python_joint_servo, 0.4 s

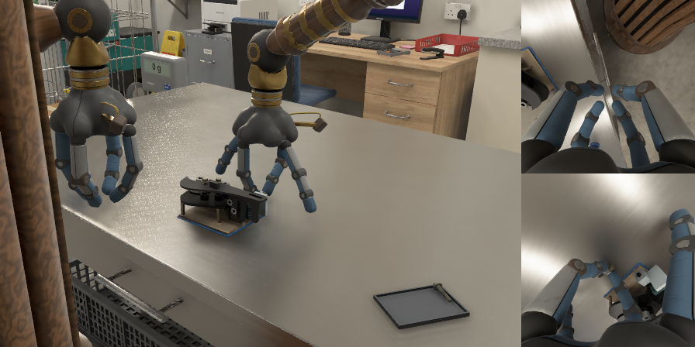R joints 42 66 -119 81 71 -60 -93, 642 -223 26, -4 3 -100, -80 60 5, 11, tips 0 -15 179, 131 0 169, 0 15 179, -131 0 168. L joints 52 34 -114 118 31 -101 71, 404 16 108, 0 0 -100, -100 3 0, 29, tips 0 24 179, 24 0 179, 0 -24 179, -23 1 179. Torso joints 512. Base. Camera -404 -375 488, 92 14 -37, 15 -99 1
right.servo_j([0.734, 1.154, -2.074, 1.422, 1.230, -1.046, -1.621])
right.gripper.move(0.011)
right.move_thumb(0.000, -0.015, 0.179)
right.move_index(0.131, 0.000, 0.169)
right.move_middle(0.000, 0.015, 0.179)
right.move_ring(-0.131, 0.000, 0.168)
left.servo_j([0.905, 0.588, -1.983, 2.054, 0.540, -1.761, 1.234])
left.gripper.move(0.029)
left.move_thumb(0.000, 0.024, 0.179)
left.move_index(0.024, 0.000, 0.179)
left.move_middle(0.000, -0.024, 0.179)
left.move_ring(-0.023, 0.001, 0.179)
torso.move(0.512)
base.move(0.000, 0.000, 0.000)

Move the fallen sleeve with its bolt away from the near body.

right.servo_j([0.739, 1.162, -2.070, 1.435, 1.235, -1.055, -1.619])
right.gripper.move(0.000)
right.move_thumb(0.000, -0.012, 0.177)
right.move_middle(0.000, 0.009, 0.177)
right.move_ring(-0.132, 0.000, 0.168)
left.gripper.move(0.028)
left.move_ring(-0.024, 0.000, 0.179)
